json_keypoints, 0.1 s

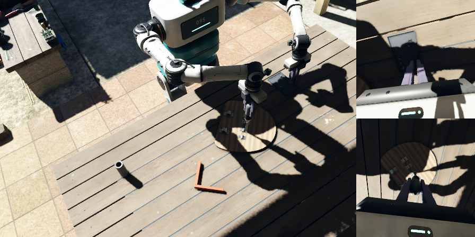R 535 -8 183, -1 0 -100, 100 -1 -1, 31. L 434 379 39, 4 -1 -100, 7 100 0, 10. Base. Camera 1113 -584 1287, -54 21 -81, 51 85 -12
{"right": {"points": [535.6, -8.2, 302.7, 509.2, -7.6, 182.8, 560.6, -8.1, 182.5]}, "left": {"points": [429.6, 380.2, 159.0, 435.2, 394.1, 39.0, 433.0, 364.6, 39.2]}, "base": [0.0, 0.0, 0.000]}

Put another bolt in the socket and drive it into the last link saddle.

{"right": {"points": [534.0, -5.7, 303.6, 512.5, -5.1, 183.8, 554.3, -5.5, 183.5]}, "left": {"points": [429.8, 380.0, 159.0, 435.4, 394.1, 39.1, 433.2, 364.4, 39.2]}, "base": [-0.1, 0.0, 0.000]}
